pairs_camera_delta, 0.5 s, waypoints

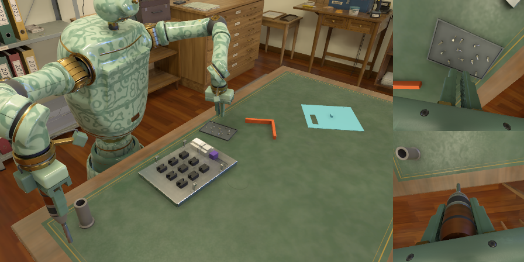R -298 155 638, 1 83 56, 80 33 -50, 38. L 104 -77 1315, 9 75 66, -92 -19 34, 9. Base. Camera 775, -1 -82 -57

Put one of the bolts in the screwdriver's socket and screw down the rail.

R: position x=+0 y=-1 z=+0 rotation rx=+0.0 ry=+0.0 rz=-0.1 grip=-10 | L: position x=+4 y=+7 z=+9 rotation rx=+0.2 ry=+30.5 rz=+27.8 grip=+1
